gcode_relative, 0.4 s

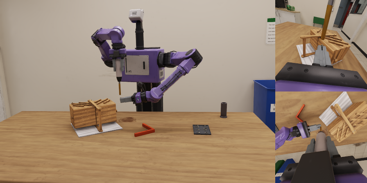R 513 51 1132, 0 0 -100, 26 -97 0, 35. L 506 61 938, 26 -95 -15, -97 -26 0, 2. Base. Camera 1859 765 1324, -89 -39 -21, -40 92 -4

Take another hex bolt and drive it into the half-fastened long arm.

T1 G91 G1 X-1.9 Y-0.3 Z-10.4 A0.0 B0.0 C0.0 S1.3
T2 G91 G1 X0.0 Y0.0 Z0.0 A0.0 B0.0 C0.0 S0.0
